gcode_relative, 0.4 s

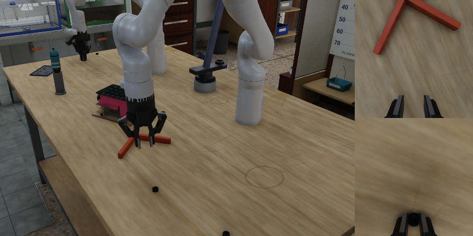R 304 -723 27, 0 0 -100, 34 -94 0, 15. L 524 387 101, -7 -4 -100, -93 37 5, 28. Camera 906 1118 586, -50 -74 -46, -83 56 0

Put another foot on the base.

T1 G91 G1 X0.0 Y0.0 Z0.0 A0.0 B0.0 C0.0 S0.0
T2 G91 G1 X19.9 Y69.5 Z-25.1 A1.4 B-2.5 C8.0 S27.6
